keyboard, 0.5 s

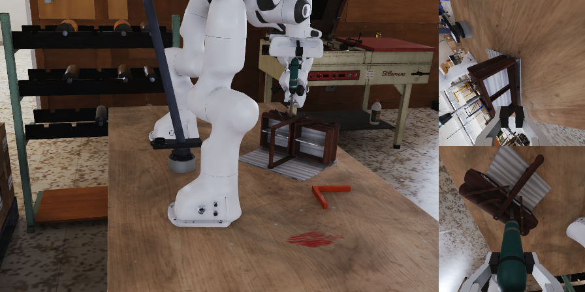R 295 305 1749, 0 100 -1, -100 0 4, 31. L 320 510 1993, -34 67 -66, 51 72 47, 8. Camera 674, 1 34 94, 100 -3 0

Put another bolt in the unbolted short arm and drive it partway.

R> f2 w1 x30 L> a2 f21 w51 e24 l24
